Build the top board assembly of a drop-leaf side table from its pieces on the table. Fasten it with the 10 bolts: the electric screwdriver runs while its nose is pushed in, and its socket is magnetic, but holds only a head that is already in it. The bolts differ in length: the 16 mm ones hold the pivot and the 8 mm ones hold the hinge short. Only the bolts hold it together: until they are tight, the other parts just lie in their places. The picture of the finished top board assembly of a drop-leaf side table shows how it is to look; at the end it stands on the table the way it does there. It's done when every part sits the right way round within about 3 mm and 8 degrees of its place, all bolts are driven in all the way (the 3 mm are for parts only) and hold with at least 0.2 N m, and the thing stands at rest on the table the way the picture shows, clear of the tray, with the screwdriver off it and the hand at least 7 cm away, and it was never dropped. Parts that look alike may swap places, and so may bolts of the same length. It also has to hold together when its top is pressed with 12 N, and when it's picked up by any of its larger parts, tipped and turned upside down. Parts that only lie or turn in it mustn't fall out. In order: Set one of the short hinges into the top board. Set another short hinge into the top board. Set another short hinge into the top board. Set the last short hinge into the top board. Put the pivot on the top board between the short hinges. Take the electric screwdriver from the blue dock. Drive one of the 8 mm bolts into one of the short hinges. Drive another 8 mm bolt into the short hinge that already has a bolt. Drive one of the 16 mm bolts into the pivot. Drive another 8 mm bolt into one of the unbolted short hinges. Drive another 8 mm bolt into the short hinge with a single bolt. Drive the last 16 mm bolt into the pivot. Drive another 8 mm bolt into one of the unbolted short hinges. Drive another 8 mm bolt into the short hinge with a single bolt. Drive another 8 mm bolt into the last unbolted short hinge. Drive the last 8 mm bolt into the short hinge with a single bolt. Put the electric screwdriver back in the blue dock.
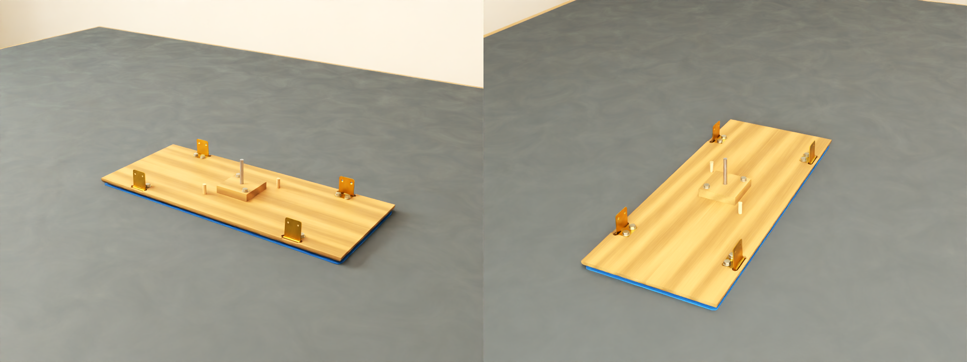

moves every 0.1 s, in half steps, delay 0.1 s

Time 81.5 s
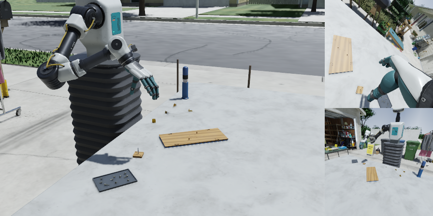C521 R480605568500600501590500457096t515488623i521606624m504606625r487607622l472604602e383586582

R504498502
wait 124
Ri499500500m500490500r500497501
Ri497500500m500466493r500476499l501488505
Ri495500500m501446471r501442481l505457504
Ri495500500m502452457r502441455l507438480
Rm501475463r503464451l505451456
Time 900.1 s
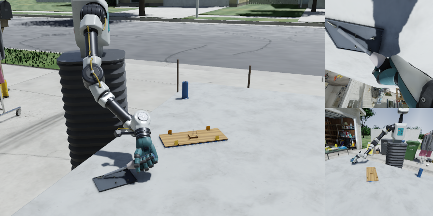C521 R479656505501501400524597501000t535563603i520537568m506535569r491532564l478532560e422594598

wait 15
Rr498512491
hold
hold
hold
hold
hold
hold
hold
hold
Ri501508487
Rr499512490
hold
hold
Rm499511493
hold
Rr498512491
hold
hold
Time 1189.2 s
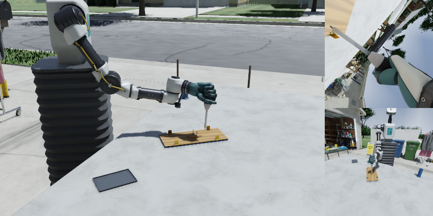C521 R559621596548506412587508548000t535564602i520538567m506536568r491533562l477534556e437605617

R518520569506480494500
R509526540504488498500
R501526518502494498500
R498518504
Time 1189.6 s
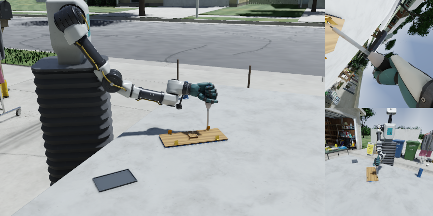C521 R562627606556506417583503556000t535564602i520538567m506536568r491533562l477534556e439604618

R498506500
R498502500m500509494l501509495
hold
hold
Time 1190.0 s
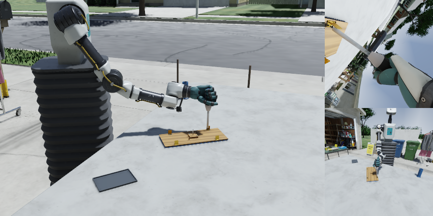C521 R562629606556506418582503557000t535564602i520538567m506536568r491533562l477534556e440604618

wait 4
Rl501509496
hold
Ri500509492
hold
hold
hold
Rl500509496
hold
Ri501509492
hold
R498498500
R500500500500498502500
R500500500
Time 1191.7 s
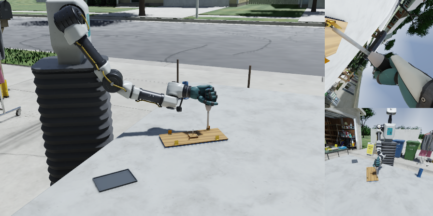C521 R562629606556506418582503557000t535564602i520538567m506536568r491533562l477534556e440604617

R500500500
hold
hold
R498498502r500509487
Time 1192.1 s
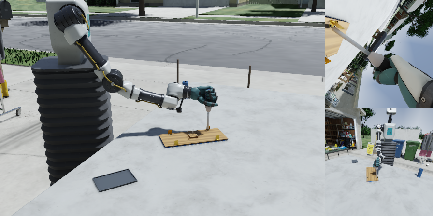C521 R563630606557506418582504557000t535564602i520538567m506536568r491533562l477534556e440604617

Rm499509494
hold
R498500502
R498500500
R498500498
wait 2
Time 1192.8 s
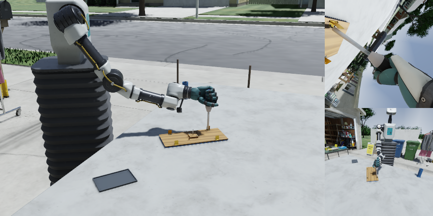C521 R563630605557507418582504557000t535564602i520538567m505536568r491533562l477534556e441603617

R498498506m500509494
R498498510
R498498510r499509487
hold
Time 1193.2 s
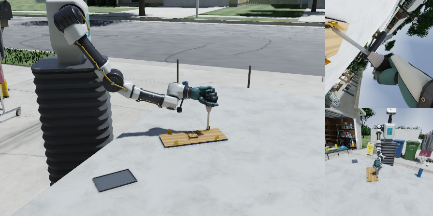C521 R563630606557507418582504557000t535564602i520538567m505536568r491533562l477534556e441603617

R494496500
R490498496
R490496494
R496492498
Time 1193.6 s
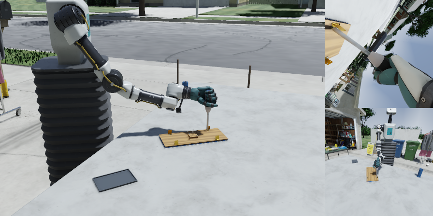C521 R562630606557506418582504557000t535564602i520538567m505536568r491533562l477534556e439604617

R502494502
R508496504
R508496502
R502498502
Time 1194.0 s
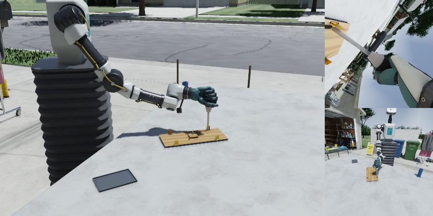C521 R563630606557506418582504557000t535564602i520538567m505536568r491533563l477534556e441603617

R494498504i501509492m500509494
R490498506
R490498506
R494498504
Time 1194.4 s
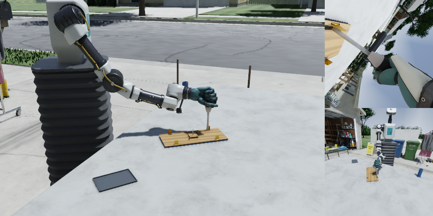C521 R562631606557506418582504557000t535564602i520538567m505536568r491533562l477534556e440604617

R498498500
R502500498
hold
hold
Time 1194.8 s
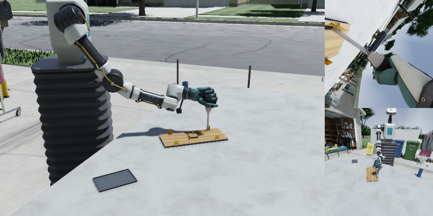C521 R562631606557506418582504557000t535564602i520538567m505536568r491533562l477534556e441603617

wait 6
Rl501509495
hold
hold
hold
R498502500
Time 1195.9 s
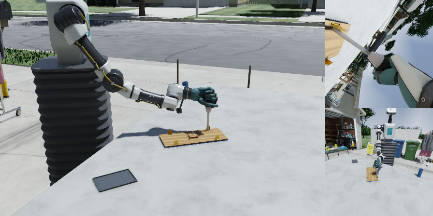C521 R563631606557507418582504557000t535564602i520538567m505536568r491533562l477534556e441603617

hold
R500504500
hold
Rl500509496
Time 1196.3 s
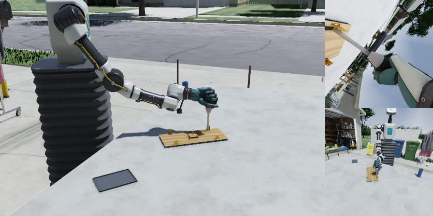C521 R563632606557507418582504557000t535564602i520538567m505536568r491533562l477534556e441603617

hold
R496502502
hold
R494500502
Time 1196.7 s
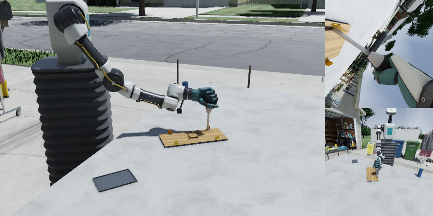C521 R563632606557508418582504557000t535564602i520538567m505536568r491533562l477534556e441603617

hold
R496502500
hold
hold
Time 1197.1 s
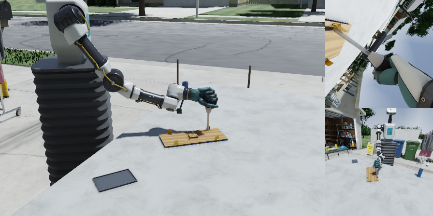C521 R563632606557507418582503557000t535564602i520538567m505536568r491533562l477534556e441603617

R498500502
hold
hold
hold
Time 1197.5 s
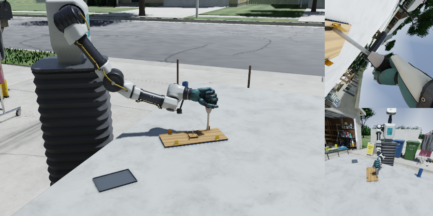C521 R563632606557508418582504557000t535564602i520538567m505536568r491533562l477534556e441603617

hold
hold
hold
hold
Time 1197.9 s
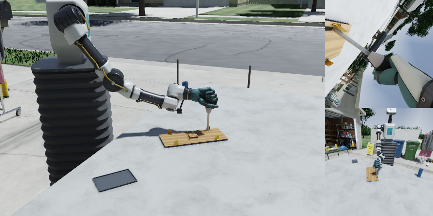C521 R563632606557508418582504557000t535564602i520538567m505536568r491533562l477534556e441603617

Rl501509495
R496502502
hold
R496504502
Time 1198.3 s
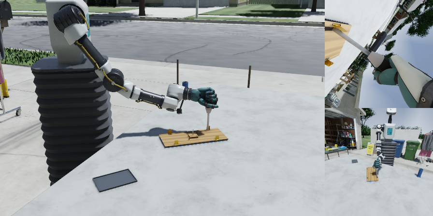C521 R563632606557508418582504557000t535564602i520538567m505536568r491533562l477534556e441603617

hold
hold
hold
R498504502
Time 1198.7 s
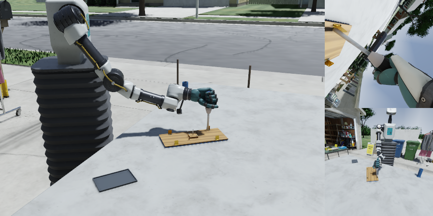C521 R563632606557507418582504557000t535564602i520538567m505536568r491533562l477534556e441603617

hold
hold
hold
hold
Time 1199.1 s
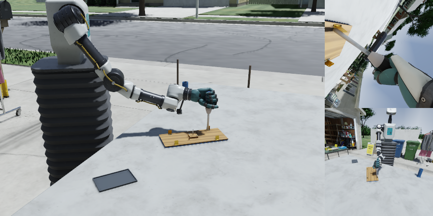C521 R563632606557508418582504557000t535564602i520538567m505536568r491533562l477534556e442603617

hold
R496504500
Rl500509496
R496502502
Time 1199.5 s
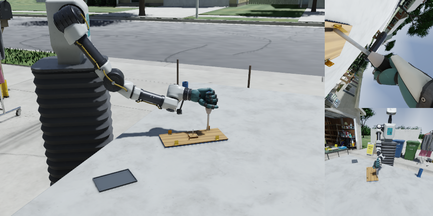C521 R563633606557508418582504557000t535564602i520538567m505536568r491533562l477534556e442603616

hold
hold
hold
hold
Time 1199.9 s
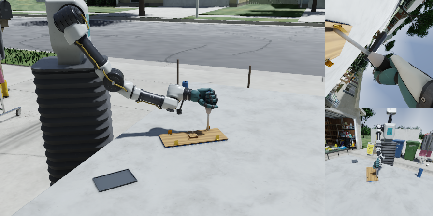C521 R563633606557507418582504558000t535564602i520538567m505536568r491533563l477535557e441603616

Rm500509493
hold
hold
hold
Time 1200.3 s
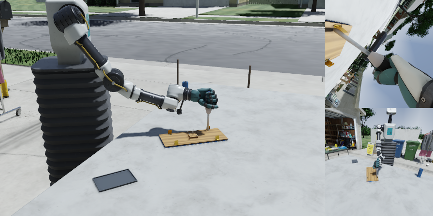C521 R563633606557507418582504557000t535564602i520538567m505536568r491533563l477535557e442603616

hold
Rl501509495
R500500502498494500500
R502498504498484498500
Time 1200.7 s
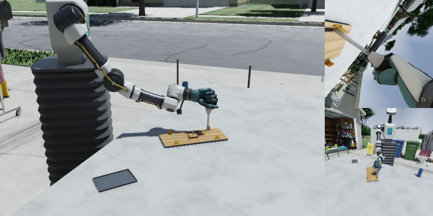C521 R563632606558508419581504559000t535564602i520538567m505536567r491533563l477534556e441603616

R488498498502486490500
R468500487507492478500
R455502480511498468500
R449504478511500464500
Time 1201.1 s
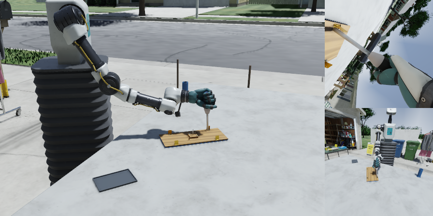C521 R559632604564504423577490563000t535564602i520538567m506536567r491533562l477534556e435607610

R449508480511500464500
R451510482511500464500m500509494
R460510487507500472500
R472508491505500480500
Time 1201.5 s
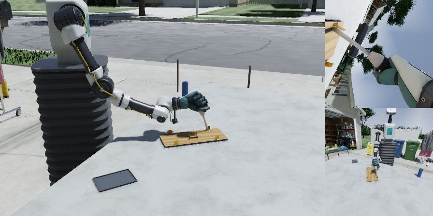C521 R550634600564497423572466561000t535564602i520538567m506536567r491533562l477534556e429609607

R484504495500500490500
R490500498
R492496500
R492490500
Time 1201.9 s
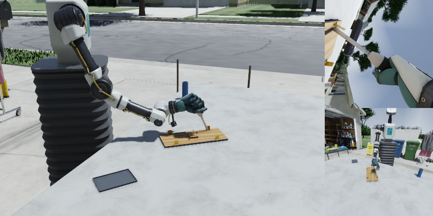C521 R547634599564495423570462561000t535564602i520538567m506536568r491533562l477534556e428610607

R490480498
R486468498l500509496
R488470500
hold
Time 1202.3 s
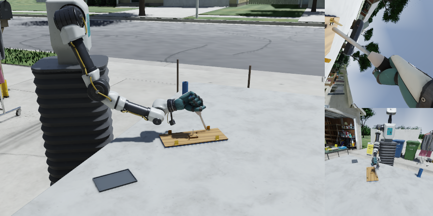C521 R545630598564494423570463561000t535564602i520538567m506536568r491533562l477534556e424611605

R498492502
hold
hold
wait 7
Rm499509494
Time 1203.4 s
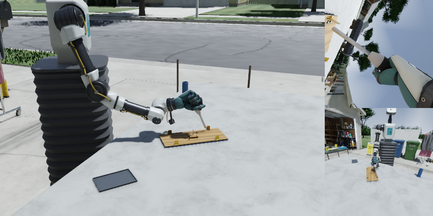C521 R545630598564494423570463561000t535564602i520538567m506536568r491533562l477534556e424611605

hold
hold
hold
hold
hold
hold
hold
hold
hold
Rm500509494
hold
hold
Ri500509492
hold
hold
hold
hold
hold
hold
hold
Ri501509492
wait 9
Rm500510494
hold
hold
hold
Rl501509495
hold
hold
Ri501509492
R498494502
R498480500
R496466496
R487456474498500500500
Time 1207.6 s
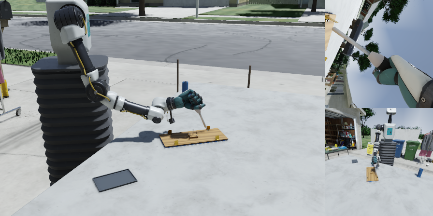C521 R545627598564494423570463561000t535564602i520538567m506536568r491533562l477534556e422612605

R474456451496500502500m500509494l500509496
R462458431494500502500
R457462422492500502500
R457464420490500502500
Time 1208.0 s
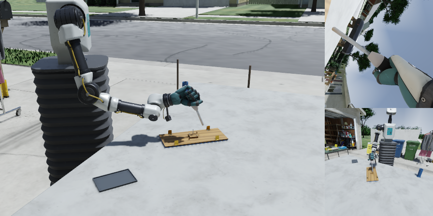C521 R538619585564491424571467563000t535564602i520538567m506536568r491533562l477534556e413612593

R457464420490502502500
R457466420490502504500
R457466418492502504500
R457466418492500502500
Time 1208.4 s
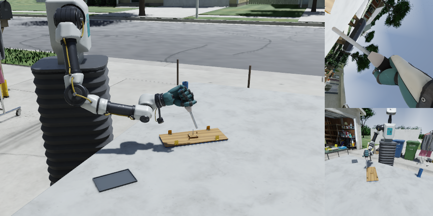C521 R530613567564487424571473565000t535564602i520538567m506536568r491533562l477534556e404607577

R457466420490500502500
R461468427492502502500
R464470433492502502500
R472474449
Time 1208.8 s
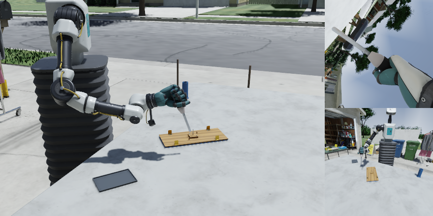C521 R521607551564483425572479566000t535564602i520538567m506536567r491533562l477534556e397597560

R479480467496502502500
R489486486
hold
hold
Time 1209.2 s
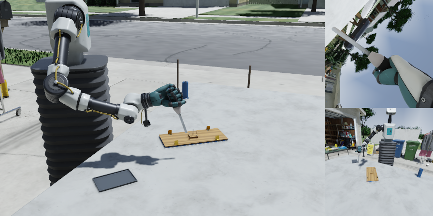C521 R518604546564482425572481567000t535564602i520538567m506536567r491533562l477534556e395592555

hold
hold
hold
B501502500
R500496502 B502507500
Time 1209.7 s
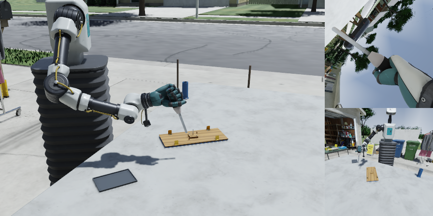C521 R518604546564482425572480566000t535564602i520538567m506536567r491533562l477534556e395593556

B504514500
B506520500
B509526500
B511532500
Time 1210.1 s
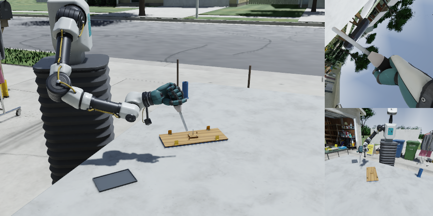C521 R520604554564481425572480566000t535564602i520538567m506536567r491533562l477534556e397593564

Rm499509494 B512538500
Rr500510488 B513544500
B515548499
B517552499
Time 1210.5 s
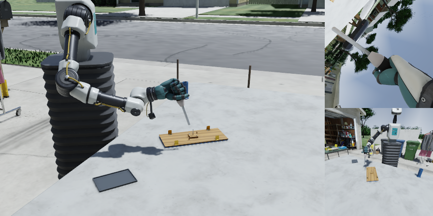C521 R524604572564482425572480566000t535564602i520538567m505536567r491533562l477535556e401593582

B518556500
B519560500
B520564499
Rr499509488 B521567499
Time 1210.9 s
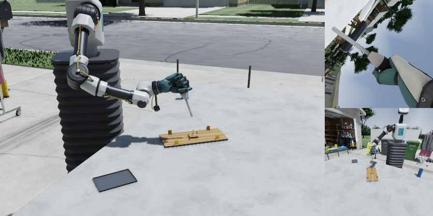C521 R530604598563482425572481566000t535564602i520538567m505536567r491533562l477535556e406593607

Rm500509494 B522569500
B522571500
B522572500
B522571499
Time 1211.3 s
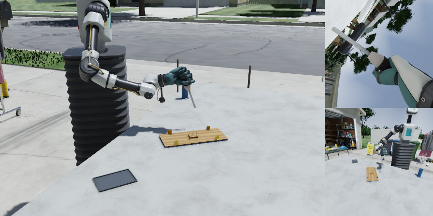C521 R537604629563482425573481566000t535564602i520538567m505536567r491533563l477535556e413593638

B523571499
B523571499
B522571500
B521568500
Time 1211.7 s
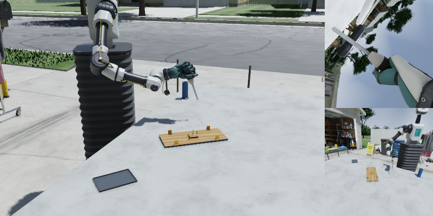C521 R543604659563481425573481566000t535564602i520538567m505536567r491533563l477535556e420593669

Rr499509487 B521566500
B520563499
B519560499
B518556500
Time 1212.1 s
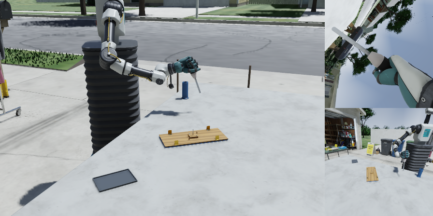C521 R550604687563482425573481566000t535564602i520538567m505536567r491533562l477535556e426593696

B516552500
B515547500
B513542500
B512537500
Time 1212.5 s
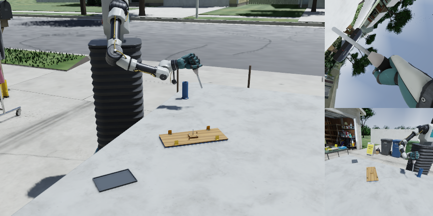C521 R554604708563482425573481566000t535564602i520538567m505536567r491533562l477535556e431592717

B510531499
B508525499
B506519500
B504513500
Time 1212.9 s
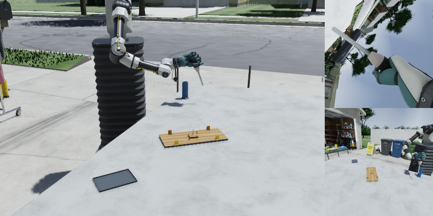C521 R557604719563482425573481566000t535564602i520538567m505536567r491533562l477535556e433592729

B502507500
hold
hold
hold
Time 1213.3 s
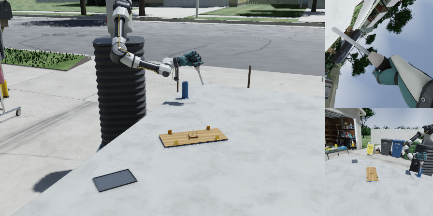C521 R557605720563482425573481566000t535564602i520538567m505536567r491533562l477535556e434592731

hold
hold
hold
hold
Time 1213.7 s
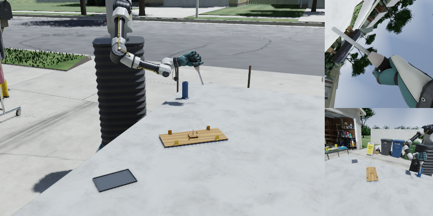C521 R557604721563482425573481566000t535564602i520538567m505536567r491533562l477535556e434593731

Rm500509494
hold
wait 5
R498494504500498502500
R494490512500494506500
